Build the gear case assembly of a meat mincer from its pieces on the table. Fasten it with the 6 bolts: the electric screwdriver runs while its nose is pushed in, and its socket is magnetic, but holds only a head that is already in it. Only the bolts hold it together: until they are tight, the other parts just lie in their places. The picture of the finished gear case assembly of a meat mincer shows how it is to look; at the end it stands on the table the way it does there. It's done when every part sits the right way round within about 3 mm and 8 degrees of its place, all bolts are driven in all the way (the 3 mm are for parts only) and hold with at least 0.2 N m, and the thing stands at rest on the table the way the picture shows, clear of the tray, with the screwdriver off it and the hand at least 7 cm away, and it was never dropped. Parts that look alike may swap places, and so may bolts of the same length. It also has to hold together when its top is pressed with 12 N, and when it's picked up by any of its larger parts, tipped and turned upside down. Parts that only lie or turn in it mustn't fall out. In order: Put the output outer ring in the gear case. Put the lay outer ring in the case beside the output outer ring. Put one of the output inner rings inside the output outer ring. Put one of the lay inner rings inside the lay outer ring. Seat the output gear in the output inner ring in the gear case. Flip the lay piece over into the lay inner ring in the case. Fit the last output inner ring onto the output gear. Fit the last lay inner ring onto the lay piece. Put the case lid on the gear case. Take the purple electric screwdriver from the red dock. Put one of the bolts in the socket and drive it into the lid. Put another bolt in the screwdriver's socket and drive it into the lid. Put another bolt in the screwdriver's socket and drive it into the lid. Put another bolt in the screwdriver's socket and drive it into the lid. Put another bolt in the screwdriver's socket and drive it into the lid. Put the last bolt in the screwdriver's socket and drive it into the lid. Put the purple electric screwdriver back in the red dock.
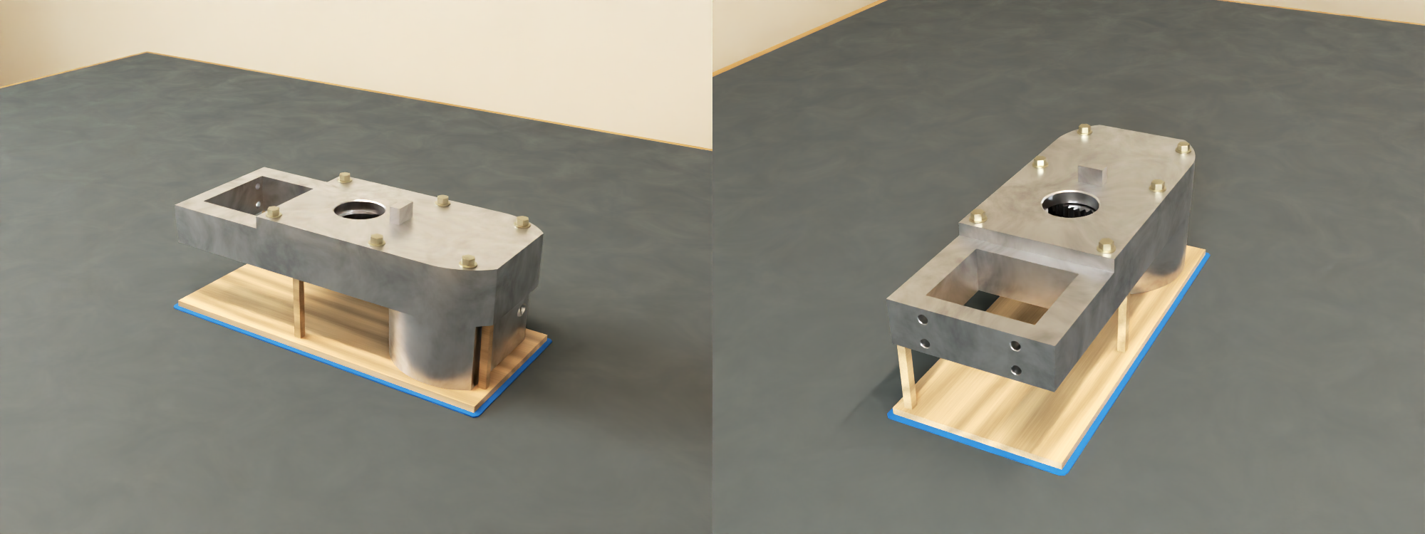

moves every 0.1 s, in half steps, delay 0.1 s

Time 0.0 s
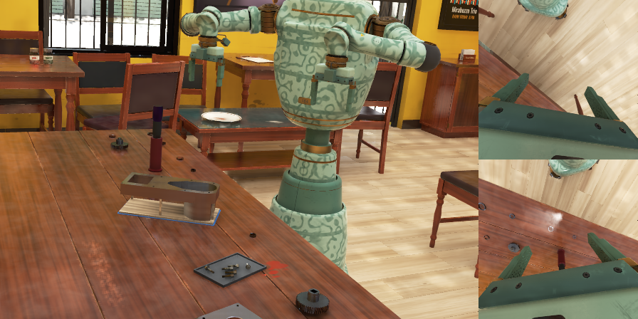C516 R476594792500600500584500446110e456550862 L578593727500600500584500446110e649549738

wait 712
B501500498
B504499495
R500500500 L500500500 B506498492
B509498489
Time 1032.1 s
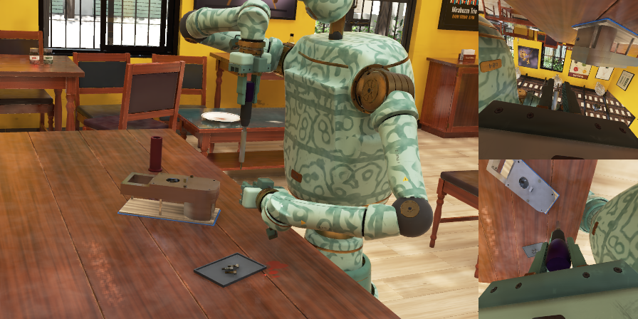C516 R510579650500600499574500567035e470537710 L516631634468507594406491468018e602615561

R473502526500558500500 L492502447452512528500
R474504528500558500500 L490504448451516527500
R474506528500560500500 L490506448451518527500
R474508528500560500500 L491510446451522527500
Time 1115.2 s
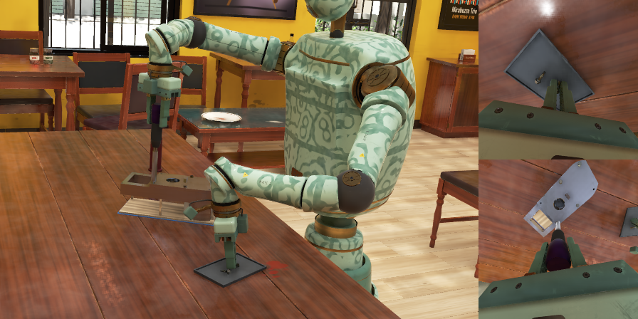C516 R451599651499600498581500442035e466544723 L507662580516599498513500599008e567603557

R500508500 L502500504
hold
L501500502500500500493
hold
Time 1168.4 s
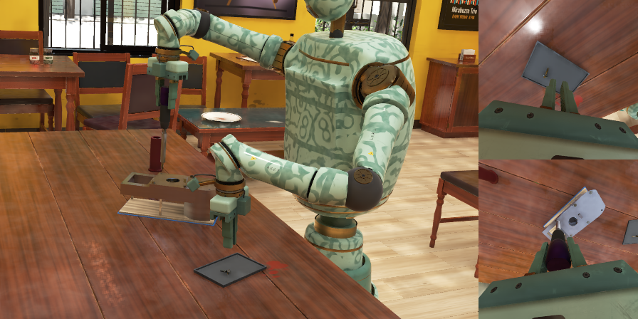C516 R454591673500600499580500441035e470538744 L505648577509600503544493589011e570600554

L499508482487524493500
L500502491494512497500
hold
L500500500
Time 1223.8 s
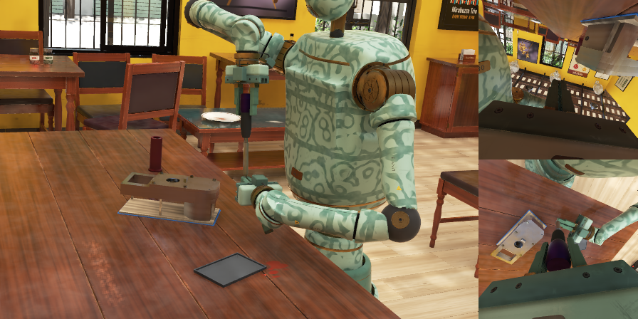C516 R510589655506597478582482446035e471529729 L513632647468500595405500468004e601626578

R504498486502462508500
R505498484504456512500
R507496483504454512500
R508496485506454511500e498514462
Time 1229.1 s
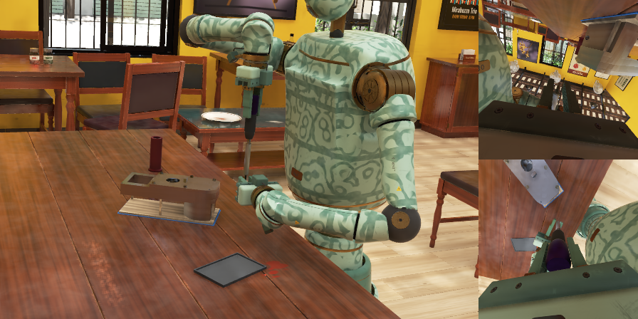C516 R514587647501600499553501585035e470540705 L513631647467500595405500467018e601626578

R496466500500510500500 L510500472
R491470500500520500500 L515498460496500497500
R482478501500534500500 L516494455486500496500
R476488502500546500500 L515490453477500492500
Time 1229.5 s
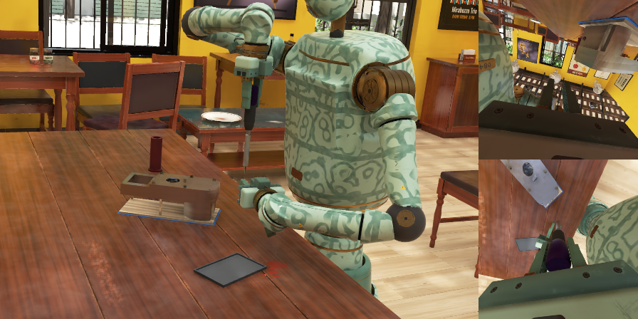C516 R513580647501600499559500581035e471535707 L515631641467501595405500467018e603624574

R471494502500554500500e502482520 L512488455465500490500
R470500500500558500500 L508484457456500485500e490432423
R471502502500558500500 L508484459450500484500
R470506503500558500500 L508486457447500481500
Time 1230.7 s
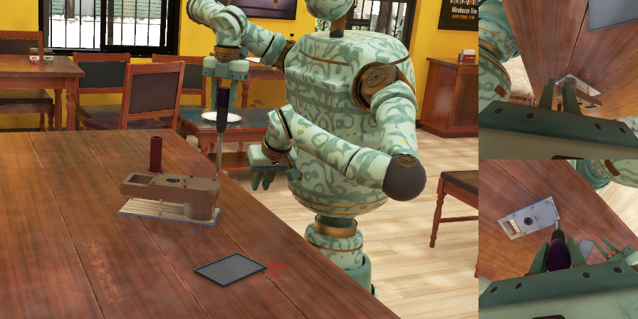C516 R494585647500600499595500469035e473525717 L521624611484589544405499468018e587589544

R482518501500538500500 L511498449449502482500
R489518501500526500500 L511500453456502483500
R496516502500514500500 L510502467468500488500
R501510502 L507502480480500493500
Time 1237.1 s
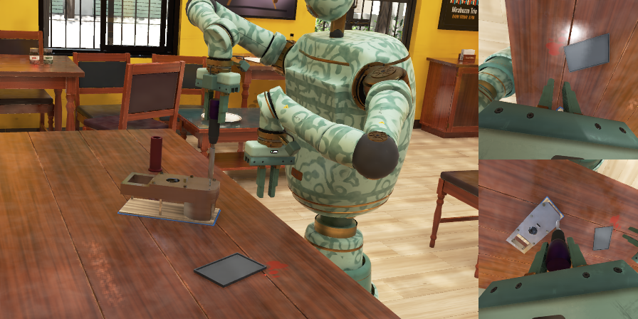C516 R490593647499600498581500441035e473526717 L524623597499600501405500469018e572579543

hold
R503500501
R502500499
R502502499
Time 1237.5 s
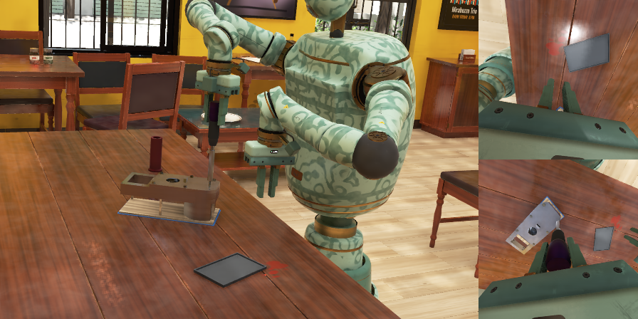C516 R490594647499600498581500441035e472527717 L524623597499600501405499469018e572579543

R501502502
hold
hold
R502498499
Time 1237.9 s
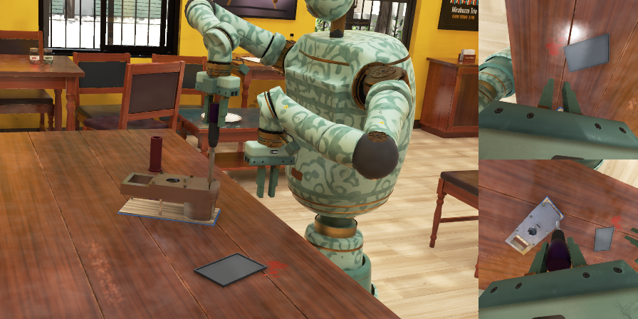C516 R490595647499600498581500441035e472527717 L524623597499600501405500469018e572579543

hold
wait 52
R501498502
R501502502
R503506501
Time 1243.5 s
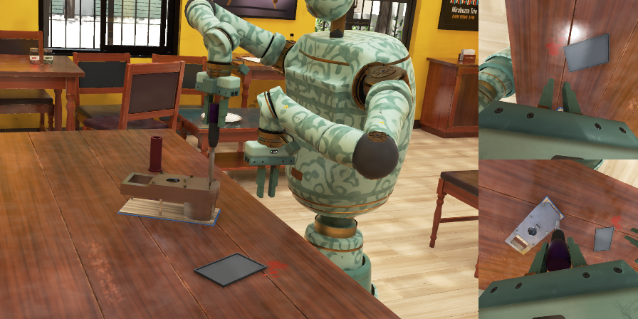C516 R490595647499600498581500441035e472527717 L524623597499600501405500469018e572579543

R503508501
R503508501
R501508502
R501506502
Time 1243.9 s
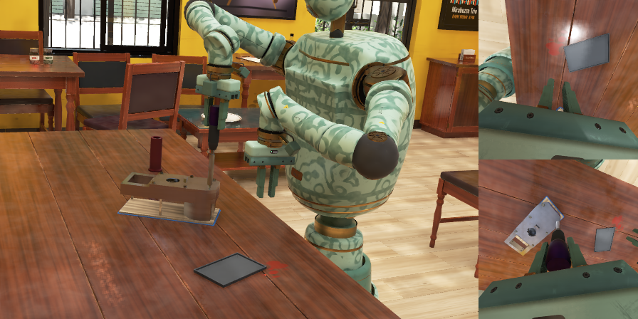C516 R490597647499600498581500441035e472528717 L524623597499600501405500469018e572579543

R501506502
hold
R500502500
hold
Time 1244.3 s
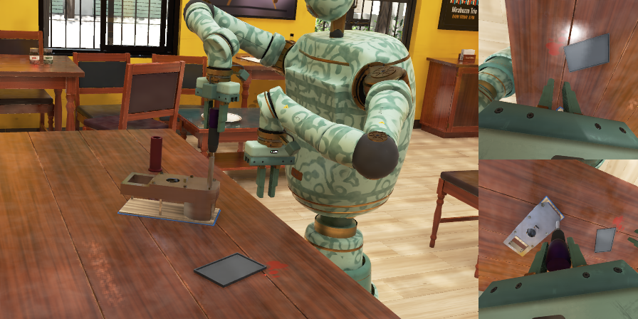C516 R490598647499600498581500441035e471529716 L524623597499600501405499469018e572579543

R501504502
hold
hold
hold
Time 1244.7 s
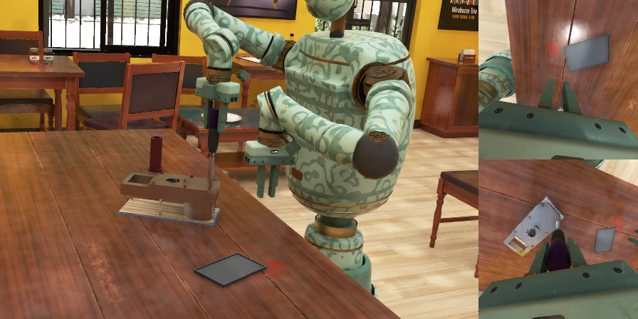C516 R490598647499600498581500441035e471529716 L524623597499600501405499469018e572579543

R502504499
hold
hold
R501504502
hold
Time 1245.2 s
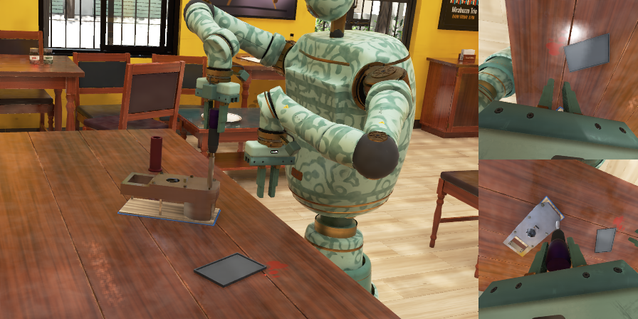C516 R490599647499600499581500441035e471529716 L524623597499600501405499469018e572579543

hold
hold
R501506502
hold
hold
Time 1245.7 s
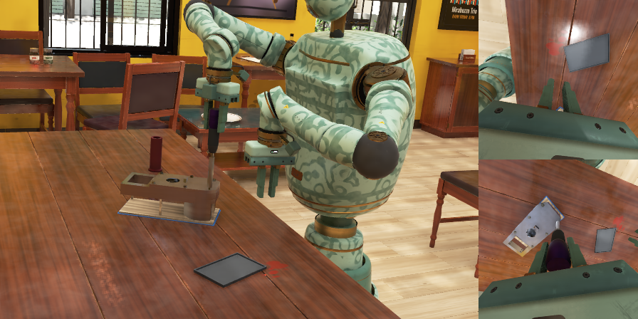C516 R490599647499600498581500441035e471529716 L524623597499600501405499469018e572579543

hold
R500506500
hold
R501506502
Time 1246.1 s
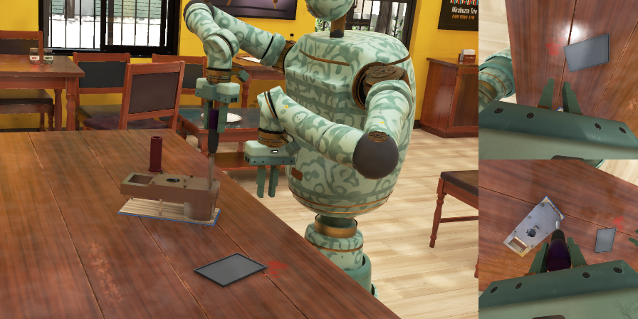C516 R490599647499600498581500441035e471530716 L524623597499600501405499469018e572579543

hold
R501506502
hold
hold
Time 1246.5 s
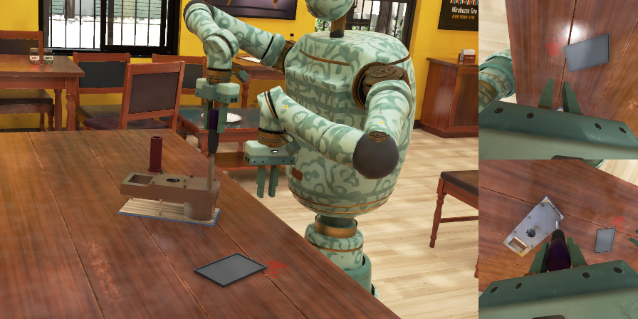C516 R490599647499600498581500441035e471530716 L524623597499600501405499469018e572579543

R501508502
hold
hold
hold
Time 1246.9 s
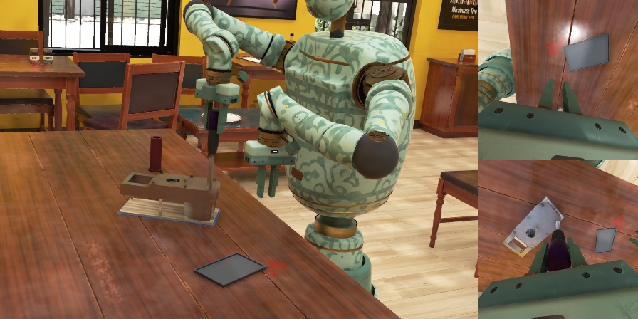C516 R490599647499600498581500441035e471530716 L524623597499600501405499469018e572579543

hold
hold
hold
R500506500
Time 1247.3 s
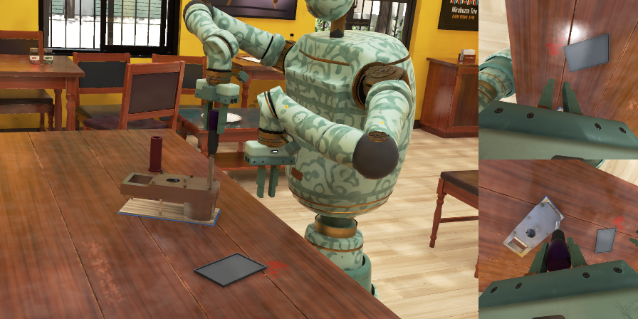C516 R490600647499600498581500441035e471530716 L524623597499600501405499469018e572579543

R500508500
hold
R501506502
R503506501
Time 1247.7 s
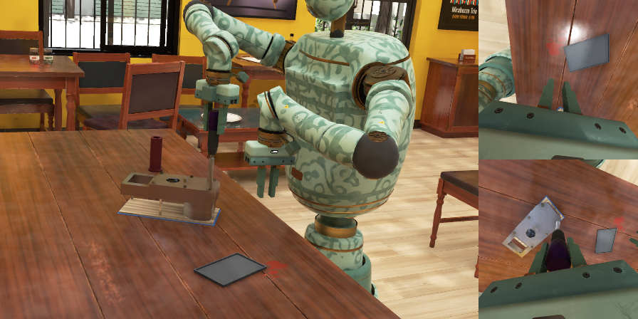C516 R490600647499600498581500441035e471530716 L524623597499600501405499469018e572579543

hold
hold
R500506500
hold
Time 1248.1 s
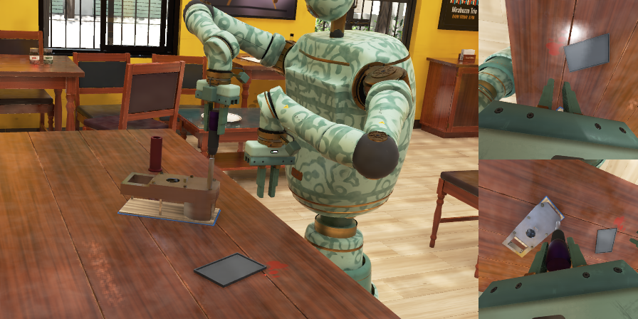C516 R490600647499600498581500441035e471530716 L524623597499600501405499469018e572579543

R501508502
hold
hold
hold
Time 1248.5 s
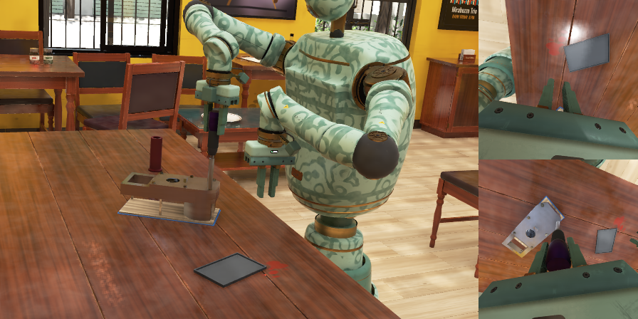C516 R490600647499600498581500441035e471530716 L524623597499600501405499469018e572579543

R500508500
hold
hold
hold
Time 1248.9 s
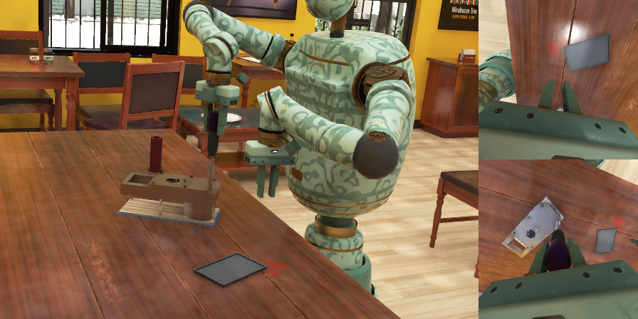C516 R490601647499600498581500441035e471531716 L524623597499600501405499469018e572579543

hold
hold
hold
hold
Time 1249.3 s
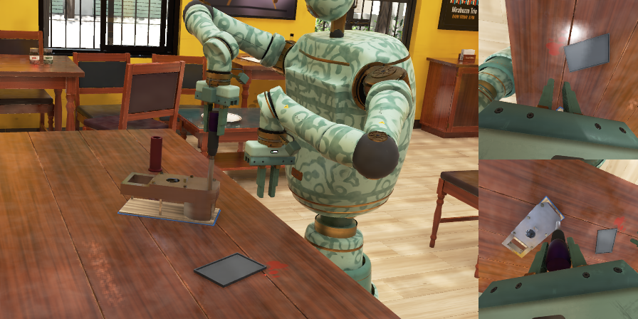C516 R490601647499600499581500441035e471531716 L524623597499600501405499469018e572579543

hold
hold
hold
R503504501500502500500
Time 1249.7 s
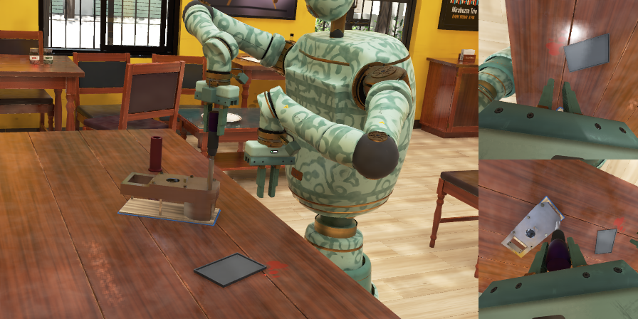C516 R490601647499600498581500442035e471531716 L524623597499600501405499469018e572579543

hold
hold
hold
hold
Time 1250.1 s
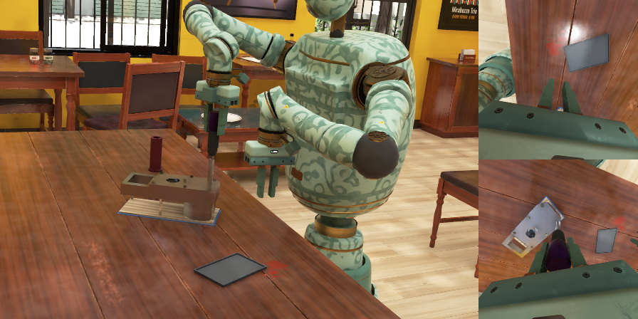C516 R490601647499600499581500441035e471530716 L524623597499600501405499469018e572579543

hold
hold
hold
hold
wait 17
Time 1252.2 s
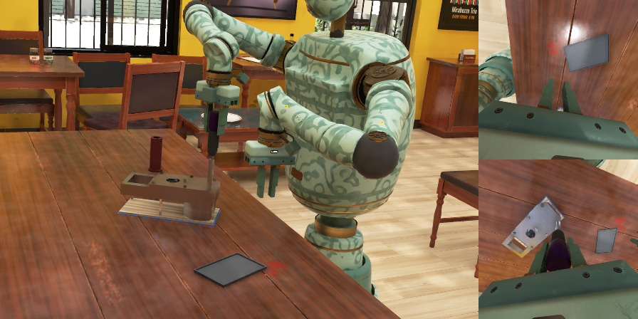C516 R490601647499600498581500441035e471530716 L524623597499600501405499469018e572579543

hold
hold
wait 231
R501504502
R501502502
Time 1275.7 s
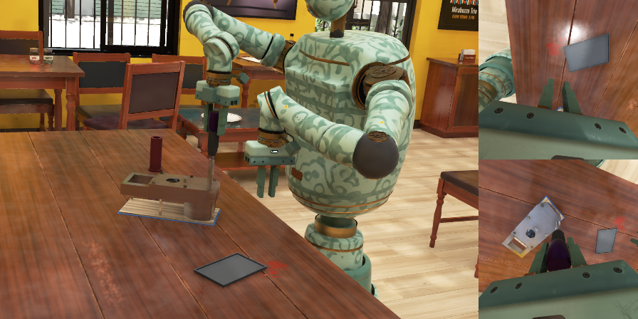C516 R490601647499600498581500441035e471530716 L524623597499600501405499469018e572579543

R501496502
R500488500
R500480500
R503468501
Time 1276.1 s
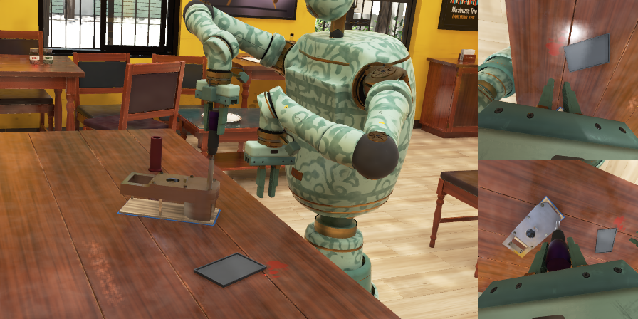C516 R490600647499600498581500441035e471530716 L524624597499600501405500469018e572579543

R500462504
R492460515
R483460532
R475466555
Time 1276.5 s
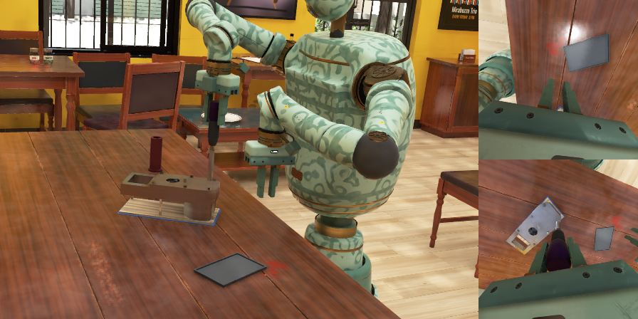C516 R489593648499600499581500441035e472526718 L524623597499600501405499469018e573579543

R467470573e499502582
R460476585
R456480592
R454484595
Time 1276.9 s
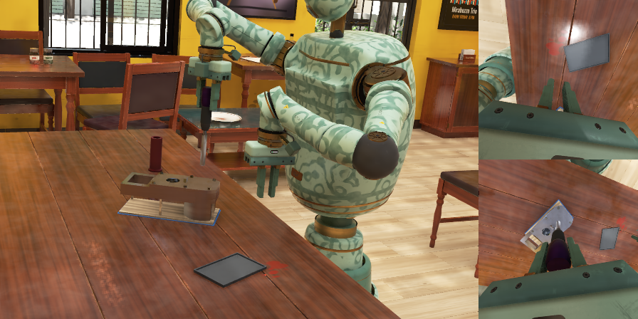C516 R482587662499600498581499441035e473526735 L524623597499600501405499469018e572579543

R453486598
R451488599
R450490600
R451492602
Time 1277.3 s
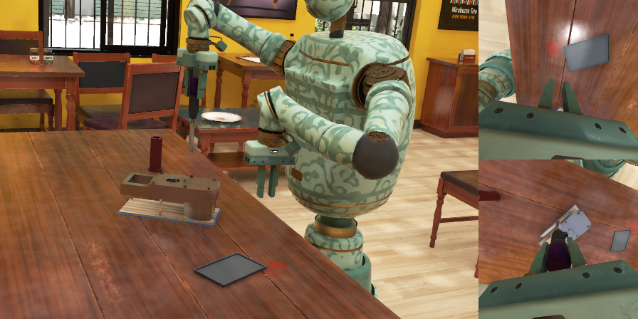C516 R472584682499600498581499441035e476530756 L524623597499600501405499469018e572579543

R451494599
R453496598
R451498599
R451502599
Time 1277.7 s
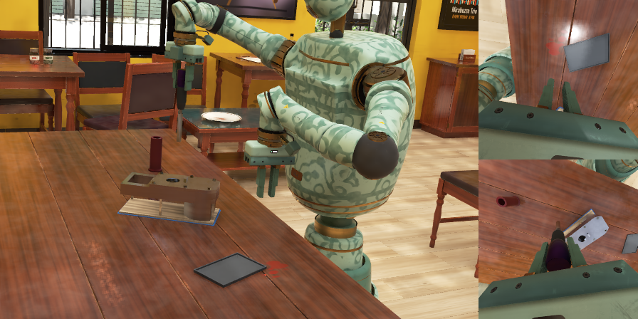C516 R462583703499600498581499441035e484537773 L524623597499600501405499469018e572579543

R451506599
R451508602
R451510602
R453512598
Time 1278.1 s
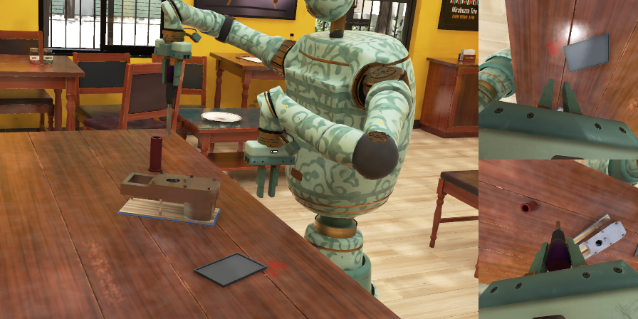C516 R451584723500600498581499441035e491545783 L524623597499600501405499469018e572579543

R455514593
R461514583
R466512568
R477508549
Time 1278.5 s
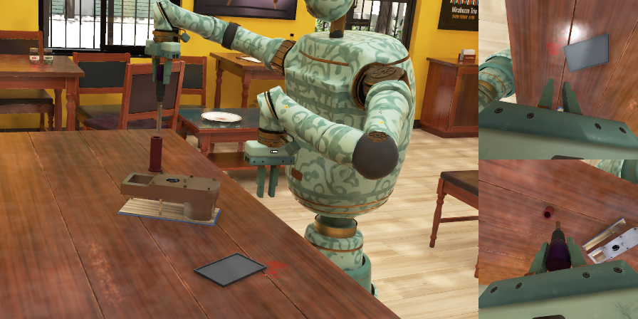C516 R442587742500600498581499441035e496551789 L524623597499600501405499469018e572579543

R487504527
R495502512
hold
hold
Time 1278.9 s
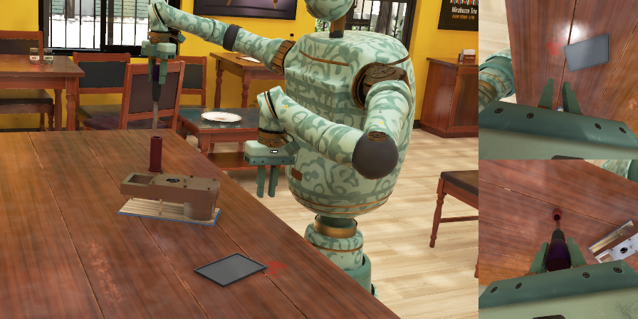C516 R438589749499600499581500441035e497552790 L524623597499600501405499469018e572579543

hold
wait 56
R505502504
R507510510
R509518513
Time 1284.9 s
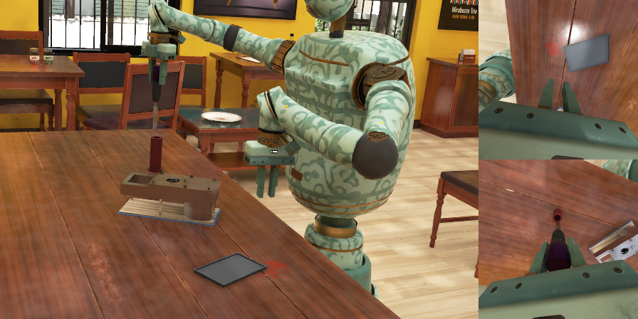C516 R439590750499600499581500441035e497552790 L524623597499600501405500469018e572579543

R509524513
R508524507
R504524503
R502526499
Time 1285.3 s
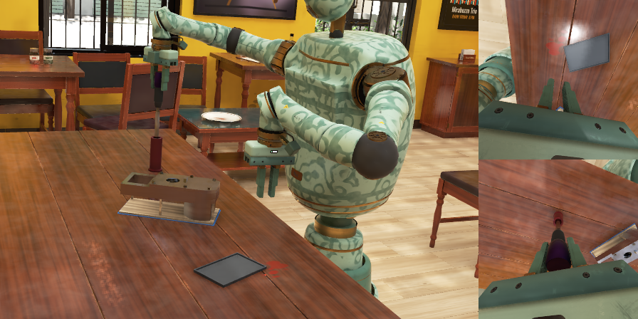C516 R440595752499600499581500441035e500555792 L524623597499600501405500469018e572579543

R502532499
R502544499
R502554499
R500562500
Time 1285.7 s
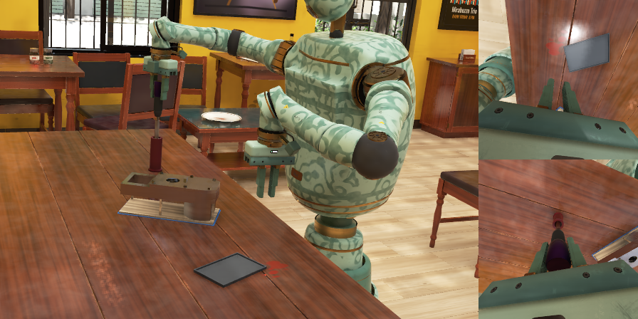C516 R440604752499600499581500441035e501556792 L524623597499600501405499469018e572579543

R501564502
R501558502
R503550501
R502536499
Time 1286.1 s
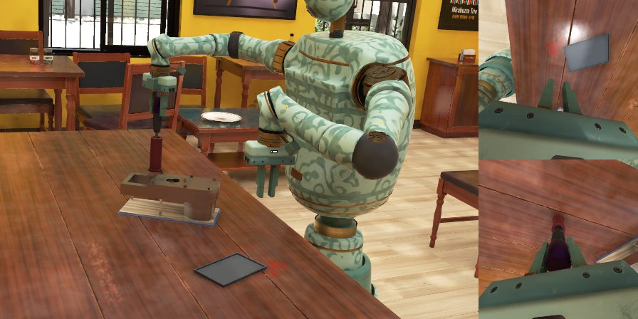C516 R440617752500600499581500441035e501558793 L524623597499600501405499469018e572579543

R502522499
R500512500
R503506501
R503502501
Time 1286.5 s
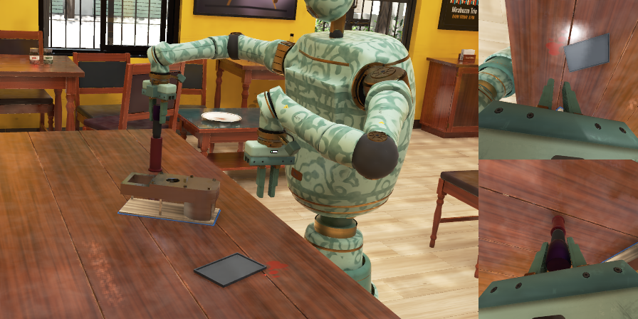C516 R440622752499600499581500441035e501559792 L524623597499600501405499469018e572579543

hold
R500498500
hold
hold
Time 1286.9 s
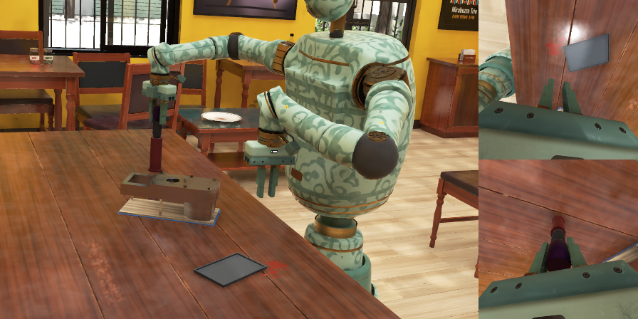C516 R440622752499600499581500441035e501559793 L524623597499600501405499469018e572579543

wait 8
R502500499500500500535
hold
hold
R501498502
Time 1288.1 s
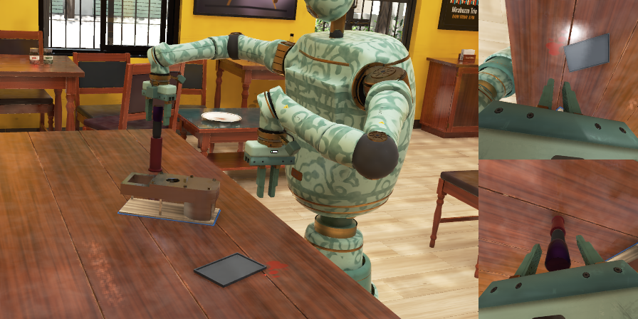C516 R440622752499600499581500441069e501559792 L524623597499600501405499469018e572579543

hold
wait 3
R500496500
R500490500
R501478502
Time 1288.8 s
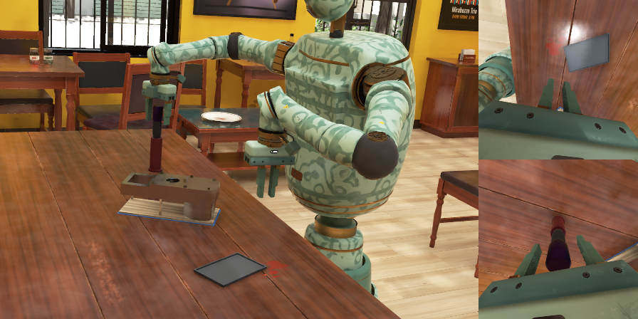C516 R440622752499600499581500441070e501559792 L524623597499600501405499469018e572579543

R503462501
R502444499
R500432500
R500428500
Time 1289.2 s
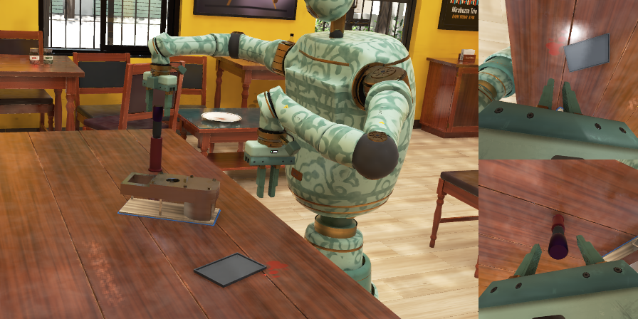C516 R440613752499600499581500441070e501558793 L524623597499600501405499469018e572579543

R500432500
R500446500
R502464499
R502478499
